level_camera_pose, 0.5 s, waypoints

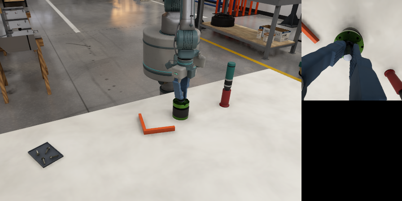R 143 531 962, 0 100 0, 65 0 76, 15. Base. Camera 635, 0 50 87, 100 -1 0
R536633491500600500565500576015 B500500500

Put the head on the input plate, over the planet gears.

R536633491501600501564499577000 B500501500
